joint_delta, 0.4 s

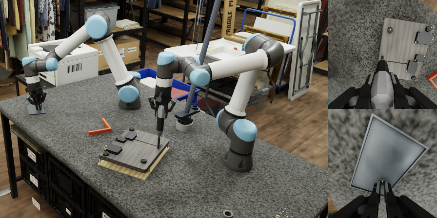R joints -46 27 104 119 80 -142, 555 -686 30, -1 26 -97, -100 -8 -1, 8. L joints 27 -12 114 102 91 57, 353 122 259, 1 2 -100, 50 -87 -1, 32. Camera 1482 1122 1032, -67 -59 -44, -69 72 9

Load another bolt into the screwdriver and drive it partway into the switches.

R500501501501500500501 L499496502499501500490
